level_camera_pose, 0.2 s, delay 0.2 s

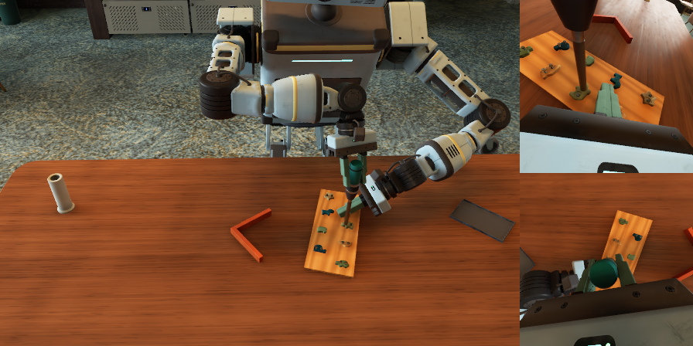R 236 717 862, 12 91 -40, -96 0 -28, 33. L 229 871 908, -85 50 -17, -19 1 98, 0. Base. Camera 893, 0 63 78, 100 0 0
R559679466512591460404500472033 L557718477415550483481501598000 B500500500

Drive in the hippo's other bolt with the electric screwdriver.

R559681465512591460404500472000 L558721477417553484481500598000
